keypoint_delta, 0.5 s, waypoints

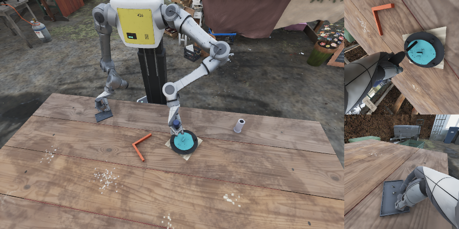R -510 849 725, 7 85 -52, -100 3 -8, 3, tips 17 37 122, 19 65 124, 7 47 80, -11 43 72. L 60 710 462, 75 40 -54, 65 -62 45, 0, tips 25 -81 122, 25 -85 102, 6 -55 86, -12 -46 82. Base. Camera 870, -2 78 63, 100 2 0

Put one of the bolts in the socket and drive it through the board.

R500501500t500500500i500500499m500500500r500500500 L505505533498484488498480484t503485488i500507499m500500497r500500496 B500500500
